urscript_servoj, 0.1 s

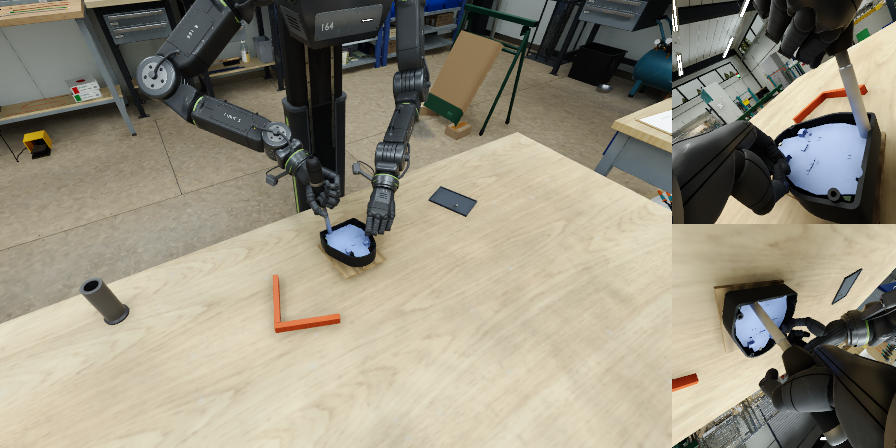R joints -4 58 -35 117 -24 -24 -33, 480 -260 148, 95 -29 -16, 19 87 -45, 0, tips 38 48 88, 17 32 61, 5 32 60, -9 37 50, -19 33 46. L joints 23 -5 -51 65 9 -26 16, 502 -168 45, 18 -33 -93, -75 56 -35, 0, tips 11 -42 87, 17 -41 91, 5 -36 62, -8 -34 55, -18 -33 50. Torso joints 806. Base. Camera 947 -495 617, -63 34 -70, 49 87 -1
servoj([-0.0753, 1.0110, -0.6191, 2.0396, -0.4170, -0.4235, -0.5807]) # right
rq_move(255) # right
set_thumb([0.038, 0.048, 0.088]) # right
set_index([0.017, 0.032, 0.061]) # right
set_middle([0.005, 0.032, 0.060]) # right
set_ring([-0.009, 0.037, 0.050]) # right
set_little([-0.019, 0.033, 0.046]) # right
servoj([0.4019, -0.0802, -0.8899, 1.1414, 0.1623, -0.4532, 0.2860]) # left
rq_move(255) # left
set_thumb([0.011, -0.042, 0.087]) # left
set_index([0.017, -0.041, 0.091]) # left
set_middle([0.005, -0.036, 0.062]) # left
set_ring([-0.008, -0.034, 0.055]) # left
set_little([-0.018, -0.033, 0.050]) # left
set_torso([0.806])
set_base([0.000, 0.000, 0.0000])

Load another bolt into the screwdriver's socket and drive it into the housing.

servoj([-0.0910, 0.9933, -0.5958, 2.0367, -0.4316, -0.4080, -0.5571]) # right
set_thumb([0.029, 0.061, 0.082]) # right
set_index([0.016, 0.036, 0.042]) # right
set_middle([0.005, 0.037, 0.042]) # right
set_ring([0.001, 0.024, 0.043]) # right
set_little([-0.014, 0.027, 0.049]) # right
servoj([0.3985, -0.0847, -0.8885, 1.1272, 0.1559, -0.4405, 0.2870]) # left
set_thumb([0.014, -0.037, 0.091]) # left
set_index([0.016, -0.042, 0.092]) # left
set_base([0.000, 0.000, -0.0001])
